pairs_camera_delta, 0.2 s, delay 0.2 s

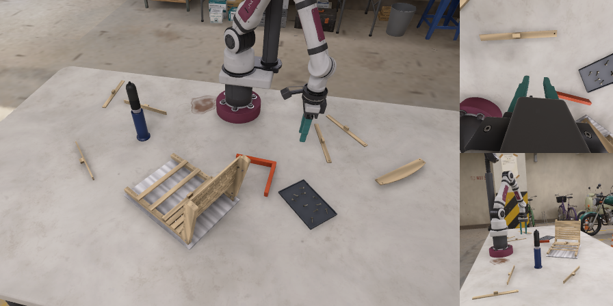R 231 -61 1028, -5 69 72, -11 72 -69, 30. Camera 765, -1 -71 -70

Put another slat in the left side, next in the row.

position x=+76 y=-19 z=+40 rotation rx=-0.8 ry=-3.2 rz=-6.7
